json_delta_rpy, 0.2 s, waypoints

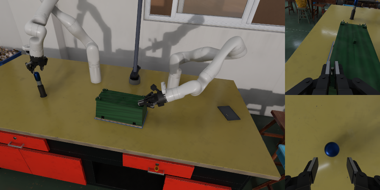R 376 -594 231, -17 -39 -91, -92 40 0, 54. L 490 148 171, 10 -91 -40, -99 -14 6, 6. Camera 1310 262 809, -81 -11 -58, -17 98 5

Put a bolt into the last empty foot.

{"right": {"position": {"x": 0.3, "y": 0.6, "z": 1.0}}, "left": {"position": {"x": 0.4, "y": -1.6, "z": -1.1}, "grip": 0.08}}
